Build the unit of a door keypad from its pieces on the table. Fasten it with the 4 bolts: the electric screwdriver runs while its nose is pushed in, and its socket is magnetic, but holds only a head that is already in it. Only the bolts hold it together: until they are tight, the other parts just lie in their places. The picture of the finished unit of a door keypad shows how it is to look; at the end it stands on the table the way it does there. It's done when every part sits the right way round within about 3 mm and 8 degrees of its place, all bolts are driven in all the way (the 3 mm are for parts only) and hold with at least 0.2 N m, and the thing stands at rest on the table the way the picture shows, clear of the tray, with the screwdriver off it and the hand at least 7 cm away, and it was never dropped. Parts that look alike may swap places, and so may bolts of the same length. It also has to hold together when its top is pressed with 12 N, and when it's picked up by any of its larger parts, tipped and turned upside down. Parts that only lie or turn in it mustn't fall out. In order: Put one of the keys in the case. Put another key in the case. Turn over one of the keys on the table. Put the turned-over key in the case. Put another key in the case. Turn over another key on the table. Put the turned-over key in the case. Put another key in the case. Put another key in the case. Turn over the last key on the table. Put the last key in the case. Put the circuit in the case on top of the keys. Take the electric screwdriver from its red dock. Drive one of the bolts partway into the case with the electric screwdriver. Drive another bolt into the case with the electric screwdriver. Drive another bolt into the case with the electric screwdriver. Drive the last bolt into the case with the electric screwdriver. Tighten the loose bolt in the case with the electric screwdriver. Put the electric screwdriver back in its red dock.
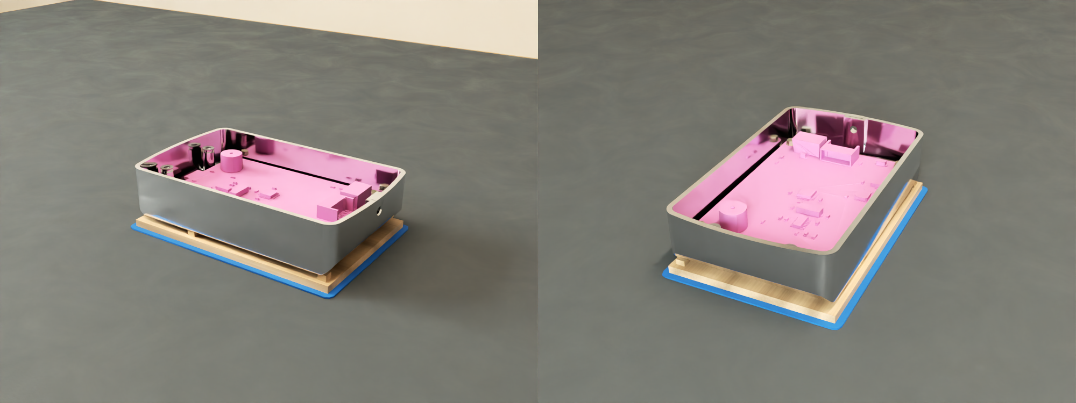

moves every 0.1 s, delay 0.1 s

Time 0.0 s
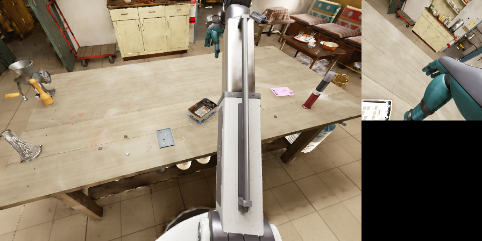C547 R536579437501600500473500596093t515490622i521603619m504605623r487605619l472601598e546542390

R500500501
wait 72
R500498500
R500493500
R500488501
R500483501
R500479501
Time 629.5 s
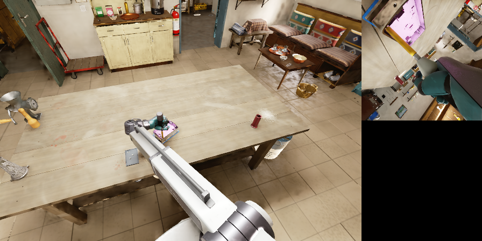C547 R481690409597510480517524595000t536565602i519532576m505529574r492525572l480528572e444667374

hold
hold
Rr500502481
hold
hold
hold
Rl503500474
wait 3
Rr501502481
R501499501
R501498501
R500498501
hold
Rr500502481
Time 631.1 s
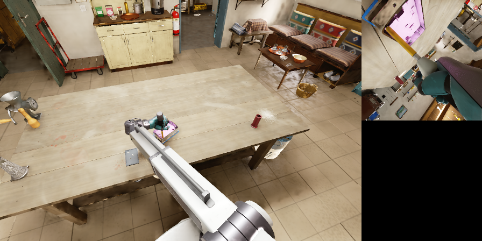C547 R481690409597510480517524595000t536565602i519532576m505529574r492525572l480528572e444667374

R501499500
R501500500
R501501500l502499474
R501501501
R501502501
Rr499502481
R501501501
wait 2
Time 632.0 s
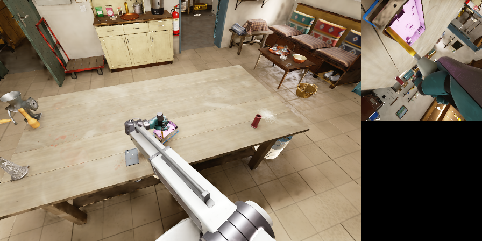C547 R481691409597511480517524595000t536565602i519532576m505529574r491525572l480528572e444667374

hold
Rr500502481l503500474
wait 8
R500500501
R500499501
R500498501r501502481
hold
R501498501
Rl502499474
hold
Rr500502481
hold
Rm500501487
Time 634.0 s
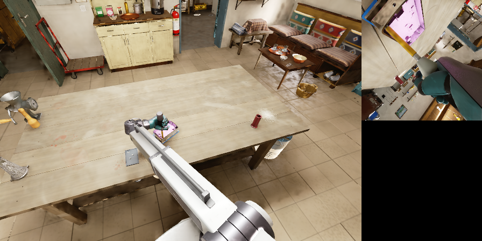C547 R481690409597510480517524595000t536565602i519532576m505529574r492525572l480528572e444667374

R501500500
hold
R501501500
Rr499502481l503500474
R501501501
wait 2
R500499501
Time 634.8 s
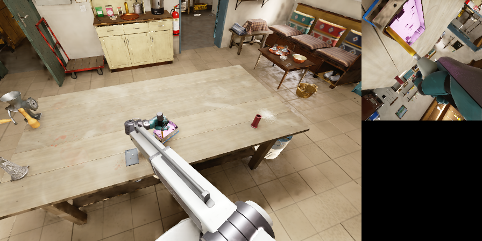C547 R481690409597511480517524595000t536565602i519532576m505529574r491525572l480528572e444667374

hold
R500498501r500502481
R502497501
Rl502499474
R502499500
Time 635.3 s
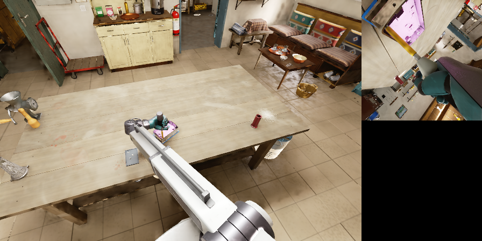C547 R482690409597510480517524595000t536565602i519532576m505529574r492525572l480528572e444667374

R501501500
hold
R501501501m501501488
hold
hold
